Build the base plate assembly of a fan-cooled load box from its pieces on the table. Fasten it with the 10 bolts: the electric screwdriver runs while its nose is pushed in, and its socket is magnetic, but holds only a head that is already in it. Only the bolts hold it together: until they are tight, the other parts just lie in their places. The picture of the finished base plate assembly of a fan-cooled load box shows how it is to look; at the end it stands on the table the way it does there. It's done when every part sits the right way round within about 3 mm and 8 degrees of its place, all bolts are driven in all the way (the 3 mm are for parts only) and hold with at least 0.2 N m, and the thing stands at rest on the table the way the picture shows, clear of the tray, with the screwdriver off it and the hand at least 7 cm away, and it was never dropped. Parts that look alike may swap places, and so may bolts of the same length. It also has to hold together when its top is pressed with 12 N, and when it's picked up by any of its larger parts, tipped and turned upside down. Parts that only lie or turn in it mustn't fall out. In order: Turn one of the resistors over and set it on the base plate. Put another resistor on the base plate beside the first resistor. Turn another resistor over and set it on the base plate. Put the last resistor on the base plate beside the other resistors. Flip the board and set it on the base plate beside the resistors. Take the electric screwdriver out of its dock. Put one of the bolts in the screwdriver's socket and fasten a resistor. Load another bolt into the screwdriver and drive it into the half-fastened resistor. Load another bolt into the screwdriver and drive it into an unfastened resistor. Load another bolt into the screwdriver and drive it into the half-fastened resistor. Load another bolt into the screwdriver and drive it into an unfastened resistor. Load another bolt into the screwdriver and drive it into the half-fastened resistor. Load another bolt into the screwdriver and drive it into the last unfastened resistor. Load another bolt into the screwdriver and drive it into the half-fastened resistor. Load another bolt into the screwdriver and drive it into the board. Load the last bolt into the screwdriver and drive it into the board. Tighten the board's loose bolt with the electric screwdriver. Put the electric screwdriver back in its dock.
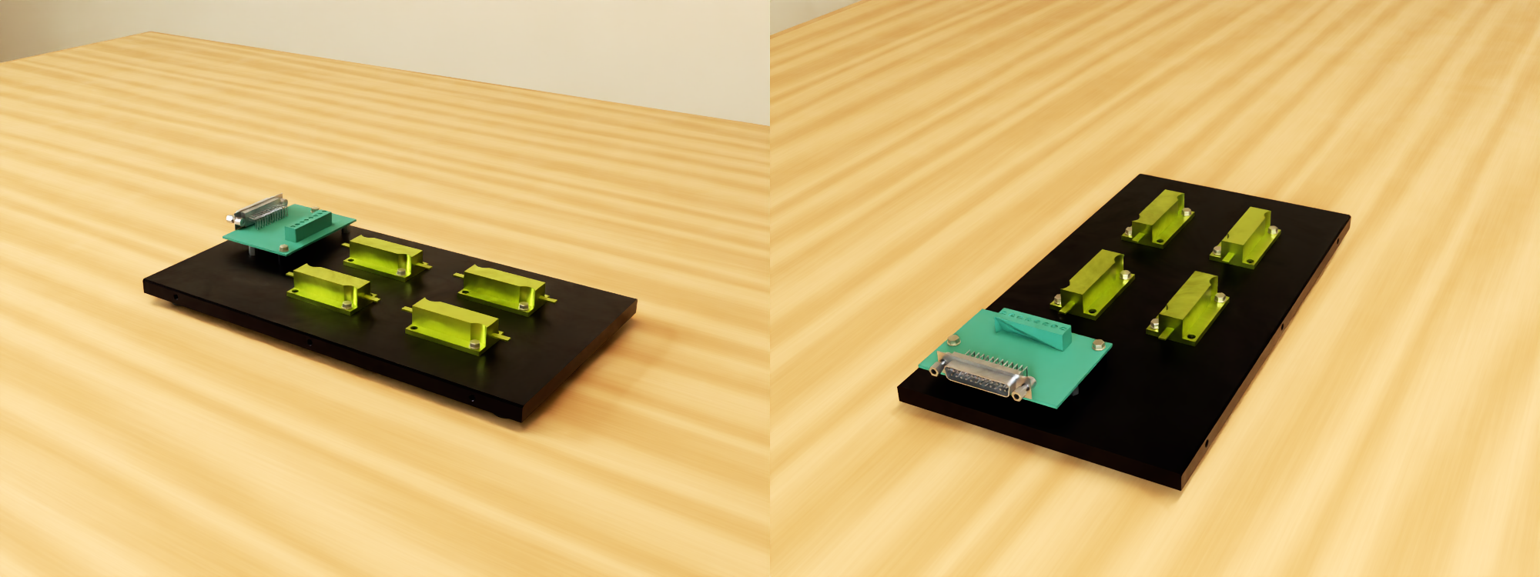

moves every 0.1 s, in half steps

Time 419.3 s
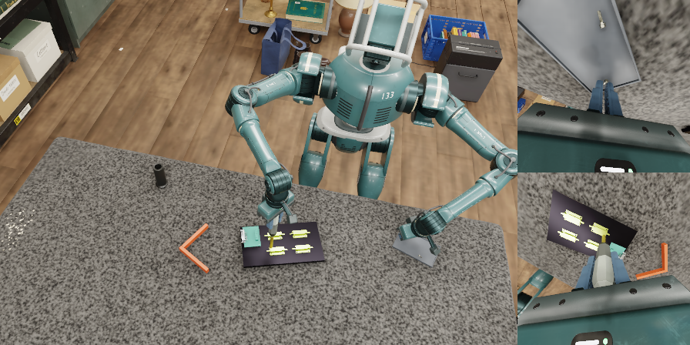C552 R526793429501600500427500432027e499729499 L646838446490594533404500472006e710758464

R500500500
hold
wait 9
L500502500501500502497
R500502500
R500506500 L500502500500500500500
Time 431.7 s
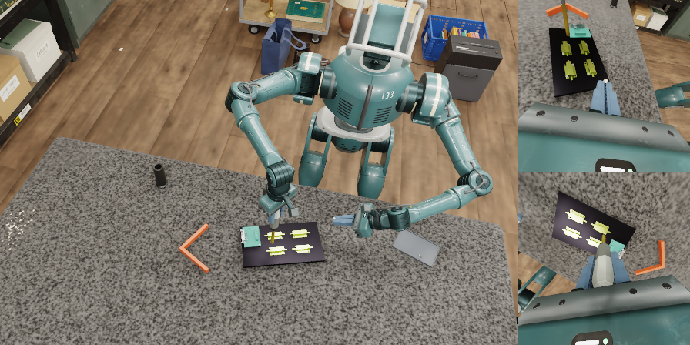C552 R527784431501600500427500432027e499726500 L579813445420553529533498594002e692779460

R555424514
R571430518
R581438521500502500500e531458492
R581448525502506499500
R586464529502510499500
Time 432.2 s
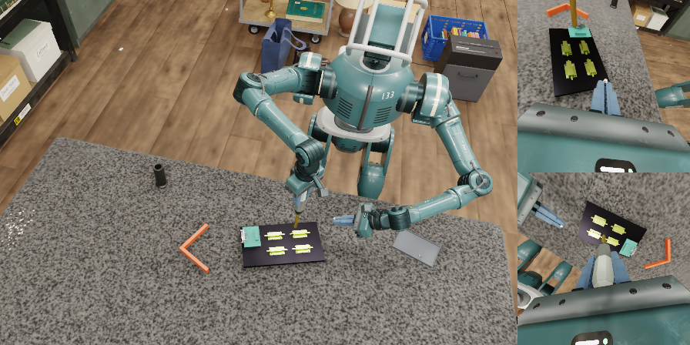C552 R547768436501600500425501434027e505716499 L579813445420553529533498594002e692779460

R595480531500512500500
R599490531500514500500
R599494531500516500500
R591500526500514500500e547478484
R578504520500512500500
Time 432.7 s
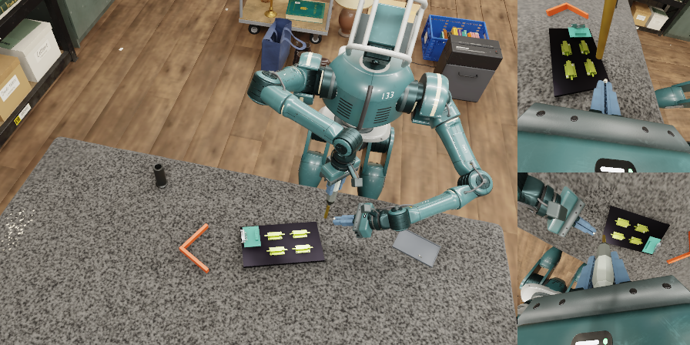C552 R572766444500600500417500444027e516710495 L579814445420553529533498594002e692779460

R552508514500508500500
R527510508500504500500
R509508503
hold
hold
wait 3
